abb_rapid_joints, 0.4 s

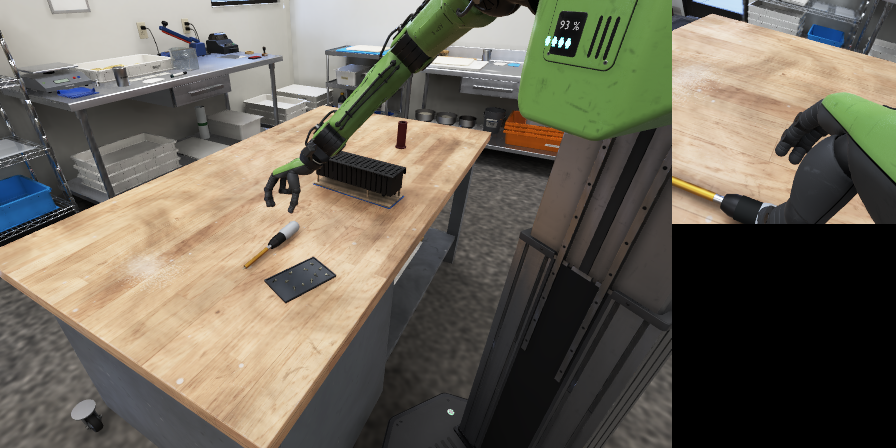R joints -42 62 77 -7 118, 291 -587 109, 31 23 -92, 56 -83 -1, 52, tips 15 14 124, 24 80 125, 6 81 125, -10 40 66. Torso joints 852. Base. Camera 519 268 606, -35 -77 -54, -91 42 0
MoveAbsJ [-41.6,62.1,76.6,-7.5,117.8], vmax, fine, tool0;
g_MoveTo 51.6;
Set_thumb [15.3,13.6,124.2];
Set_index [23.7,79.8,125.3];
Set_middle [6.2,80.5,125.0];
Set_ring [-10.1,40.1,66.3];
Set_torso [852.2];
Set_base [0.0,0.0,0.0];

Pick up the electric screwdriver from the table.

MoveAbsJ [-32.4,51.5,66.7,-3.1,105.2], vmax, fine, tool0;
g_MoveTo 51.7;
Set_thumb [15.4,13.4,124.2];
Set_index [23.7,80.0,125.3];
Set_middle [6.2,79.9,125.0];
Set_ring [-10.1,40.1,66.4];
